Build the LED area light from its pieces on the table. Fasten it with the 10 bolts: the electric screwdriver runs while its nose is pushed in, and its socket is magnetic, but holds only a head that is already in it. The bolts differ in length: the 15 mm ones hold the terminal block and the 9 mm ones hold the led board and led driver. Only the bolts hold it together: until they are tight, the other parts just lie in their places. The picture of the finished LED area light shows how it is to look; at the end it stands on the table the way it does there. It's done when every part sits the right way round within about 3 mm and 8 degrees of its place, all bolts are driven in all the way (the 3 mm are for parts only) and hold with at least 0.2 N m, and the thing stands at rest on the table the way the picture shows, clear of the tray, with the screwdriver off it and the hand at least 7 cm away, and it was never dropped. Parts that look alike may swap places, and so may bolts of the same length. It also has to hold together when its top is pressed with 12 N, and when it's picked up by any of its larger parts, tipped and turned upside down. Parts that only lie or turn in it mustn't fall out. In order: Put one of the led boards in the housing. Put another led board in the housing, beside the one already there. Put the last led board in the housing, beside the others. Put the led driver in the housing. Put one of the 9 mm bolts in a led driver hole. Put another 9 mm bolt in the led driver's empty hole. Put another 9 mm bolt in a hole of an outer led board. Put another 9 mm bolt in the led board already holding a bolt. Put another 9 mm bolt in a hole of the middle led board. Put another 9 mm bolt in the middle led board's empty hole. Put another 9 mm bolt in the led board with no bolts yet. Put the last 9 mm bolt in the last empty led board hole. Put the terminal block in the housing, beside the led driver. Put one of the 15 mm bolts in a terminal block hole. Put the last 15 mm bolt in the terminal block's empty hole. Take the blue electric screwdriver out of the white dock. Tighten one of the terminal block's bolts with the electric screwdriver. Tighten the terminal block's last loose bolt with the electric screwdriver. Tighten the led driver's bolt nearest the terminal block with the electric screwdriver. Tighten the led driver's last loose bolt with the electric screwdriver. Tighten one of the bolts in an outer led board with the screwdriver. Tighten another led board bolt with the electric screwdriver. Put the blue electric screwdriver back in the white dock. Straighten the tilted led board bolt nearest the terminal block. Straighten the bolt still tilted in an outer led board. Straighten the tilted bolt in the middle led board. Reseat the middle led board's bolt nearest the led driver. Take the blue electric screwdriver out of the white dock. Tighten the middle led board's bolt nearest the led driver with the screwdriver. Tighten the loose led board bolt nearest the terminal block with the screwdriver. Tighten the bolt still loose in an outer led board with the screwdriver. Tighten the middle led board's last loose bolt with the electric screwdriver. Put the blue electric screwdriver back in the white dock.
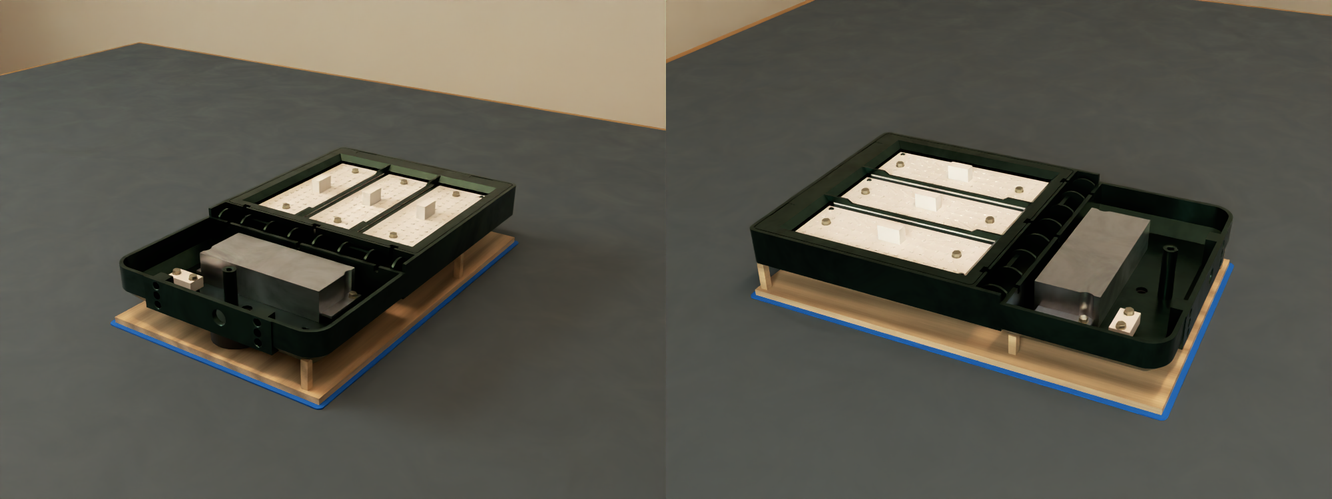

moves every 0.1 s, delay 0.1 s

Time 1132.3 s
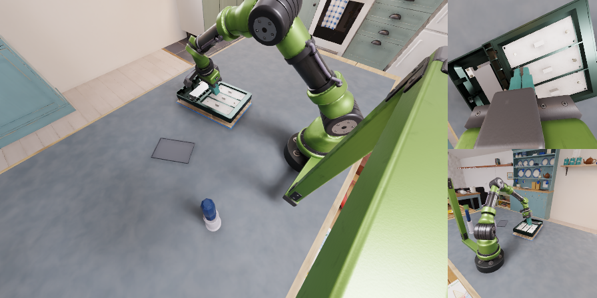C557 R490620412524594524569500428006e520528346

hold
hold
hold
hold
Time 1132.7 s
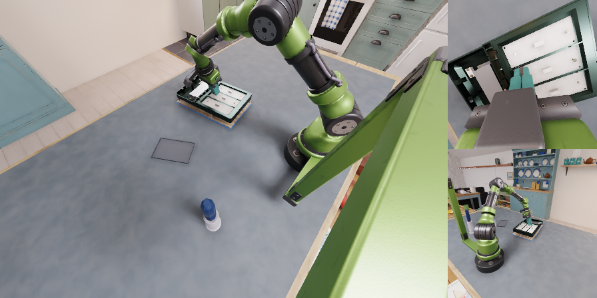C557 R490620412524594524569500428006e520528346

hold
hold
hold
hold
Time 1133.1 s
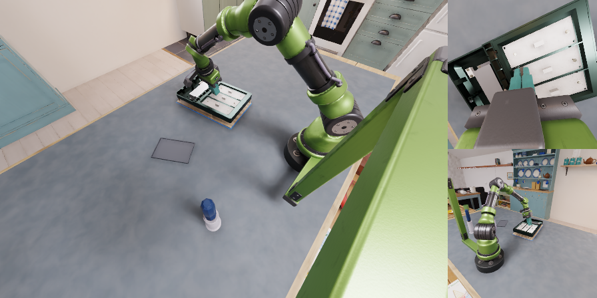C557 R490620412524594524569500428006e520528346

hold
hold
hold
hold
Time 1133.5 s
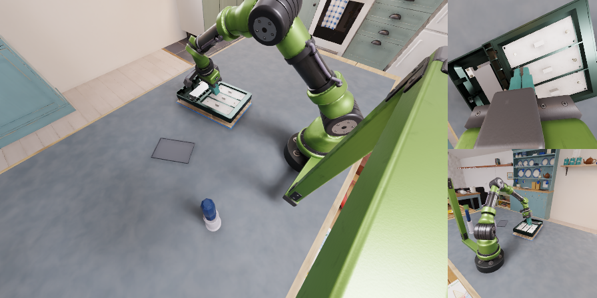C557 R490620412524594524569500428006e520528346

hold
hold
hold
hold
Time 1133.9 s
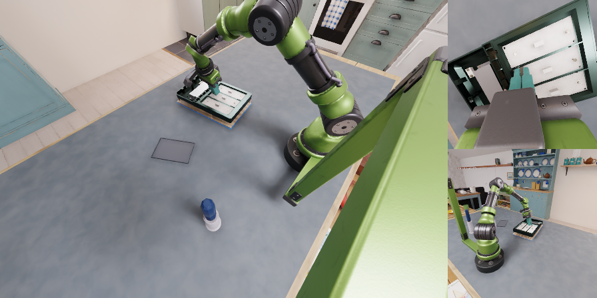C557 R490620412524594524569500428006e520528346

hold
hold
hold
hold
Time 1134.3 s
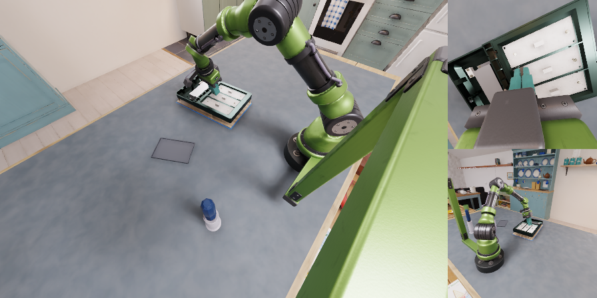C557 R490620412524594524569500428006e520528346

hold
hold
hold
hold
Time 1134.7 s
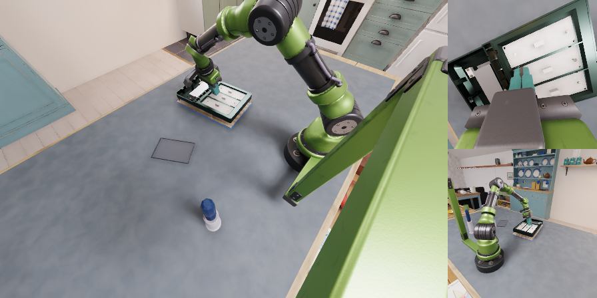C557 R490620412524594524569500428006e520528346

hold
hold
hold
hold
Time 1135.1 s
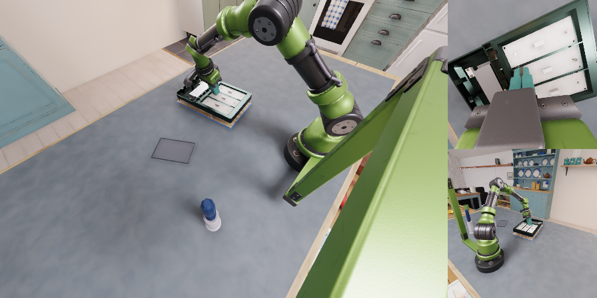C557 R490620412524594524569500428006e520528346

hold
hold
hold
hold
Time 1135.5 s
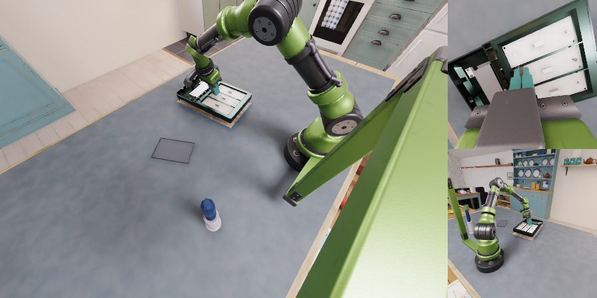C557 R490620412524594524569500428006e520528346

hold
hold
hold
hold
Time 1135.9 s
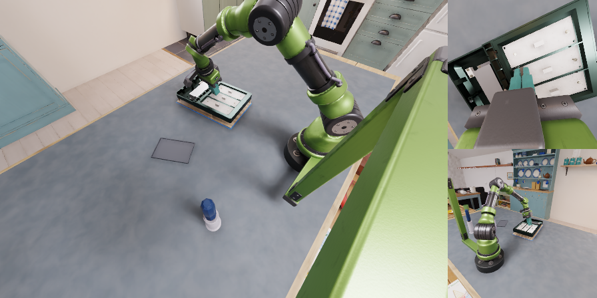C557 R490620412524594524569500428006e520528346

hold
hold
hold
hold
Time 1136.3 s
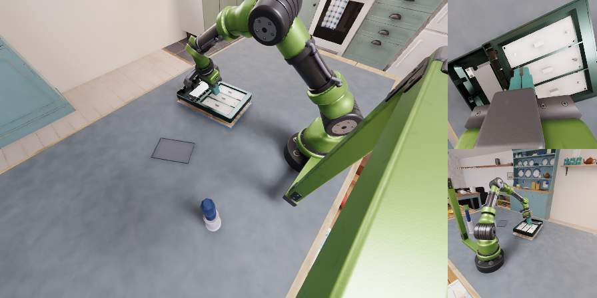C557 R490620412524594524569500428006e520528346

hold
hold
hold
hold
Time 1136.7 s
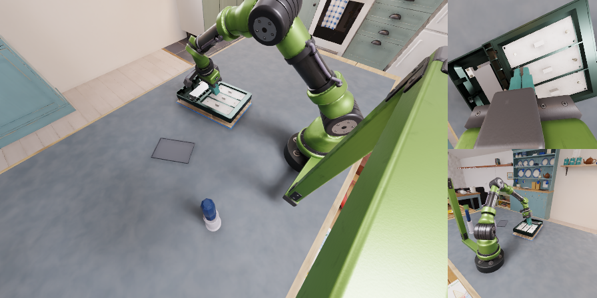C557 R490620412524594524569500428006e520528346

hold
hold
hold
hold
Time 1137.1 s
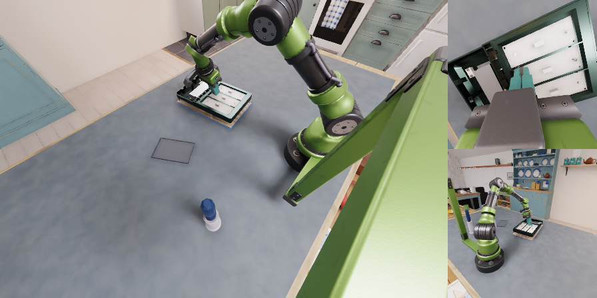C557 R490620412524594524569500428006e520528346

R501501500
R501501499
hold
R500501500
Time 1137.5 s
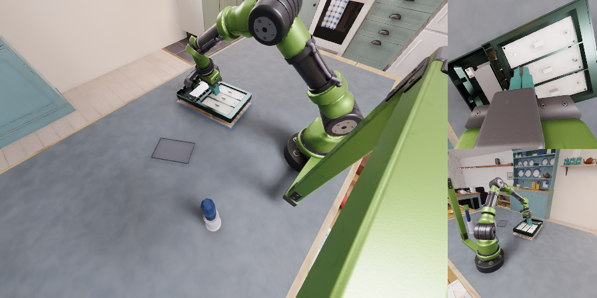C557 R490620412524594524570500428006e520528346

R500500500
hold
hold
R500500499
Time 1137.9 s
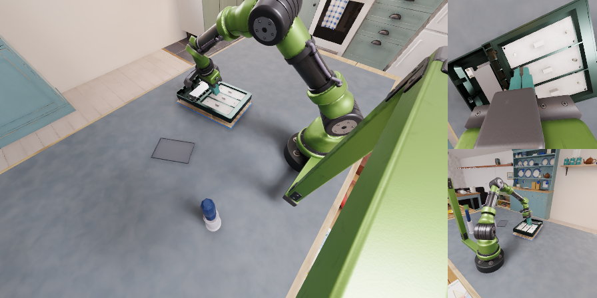C557 R490620412524594524569500428006e520528346

hold
R500501500
hold
hold
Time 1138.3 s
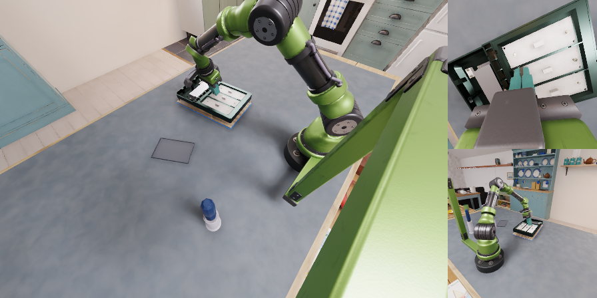C557 R490620412524594524569500428006e520528346

hold
R500500499
hold
R501500499
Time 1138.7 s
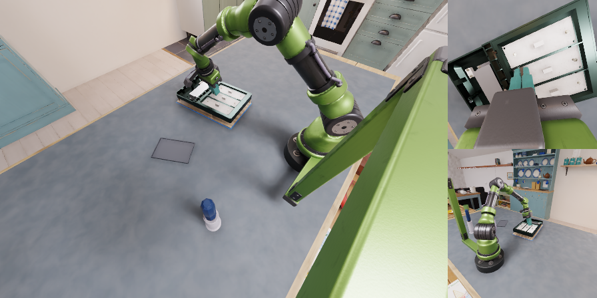C557 R490620412524594524569500428006e520528346

R501500500
hold
R500500500
hold
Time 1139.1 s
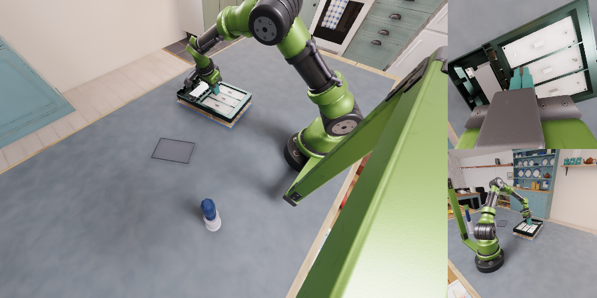C557 R490620412524594524570500428006e521528346

hold
hold
R500501500
hold
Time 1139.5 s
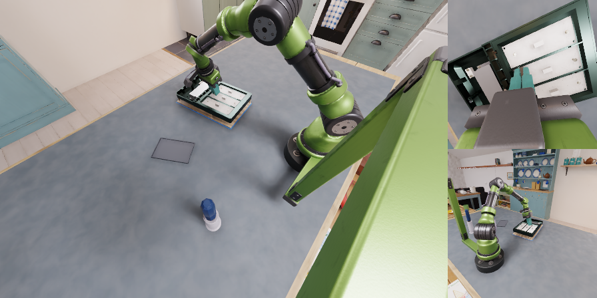C557 R490620412524594524569500428006e520528346

hold
hold
hold
hold
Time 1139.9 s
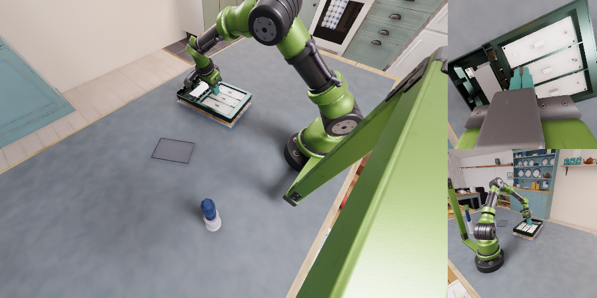C557 R490620412524594524569500428006e520528346

hold
hold
hold
hold
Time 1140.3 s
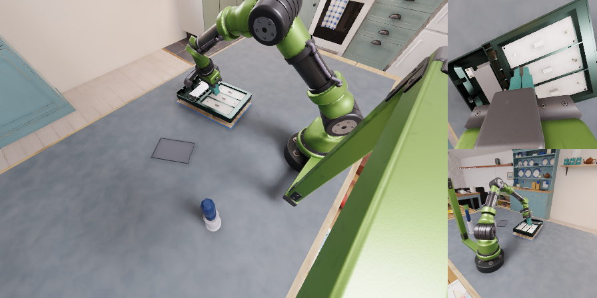C557 R490620412524594524569500428006e520528346

hold
hold
hold
hold
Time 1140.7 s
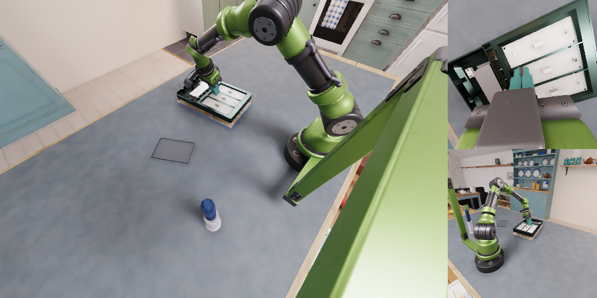C557 R490620412524594524569500428006e520528346

hold
hold
hold
hold
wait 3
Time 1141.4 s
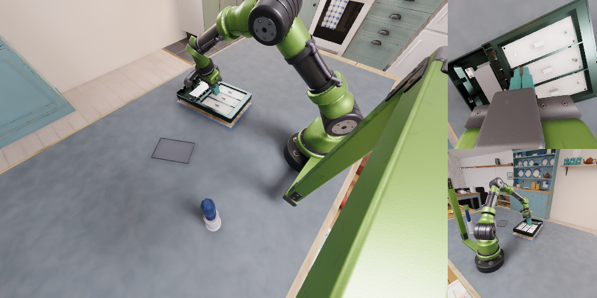C557 R490620412524594524569500428006e520528346

hold
hold
hold
hold
hold
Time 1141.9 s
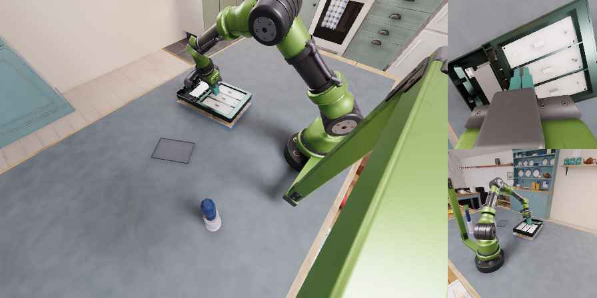C557 R490620412524594524569500428006e520528346

hold
hold
hold
hold
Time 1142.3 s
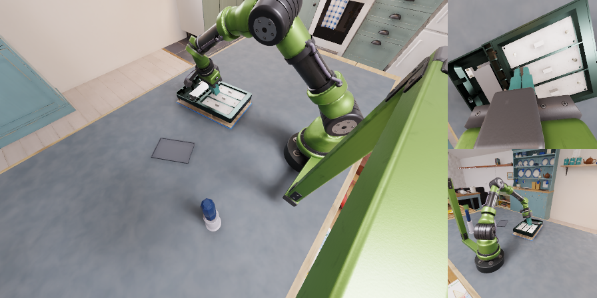C557 R490620412524594524569500428006e520528346

hold
hold
hold
hold
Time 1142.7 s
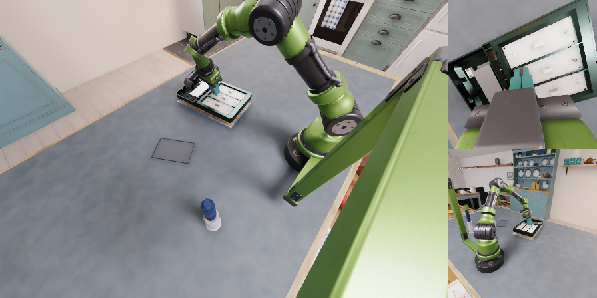C557 R490620412524594524569500428006e520528346

hold
hold
hold
hold
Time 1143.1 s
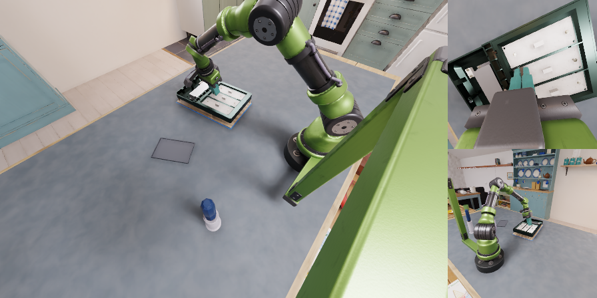C557 R490620412524594524569500428006e520528346

hold
hold
hold
hold
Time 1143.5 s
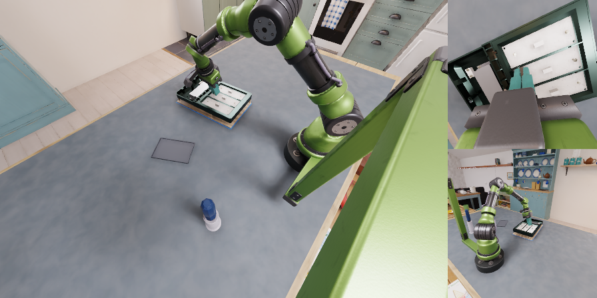C557 R490620412524594524569500428006e520528346

hold
hold
hold
hold
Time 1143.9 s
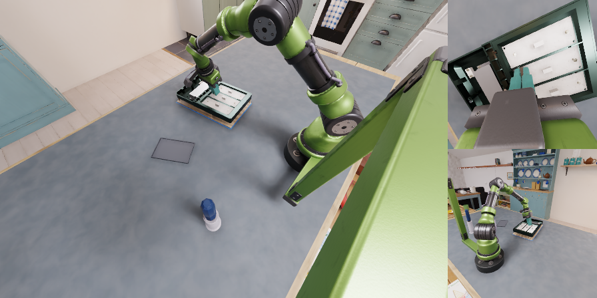C557 R490620412524594524569500428006e520528346

hold
hold
hold
hold
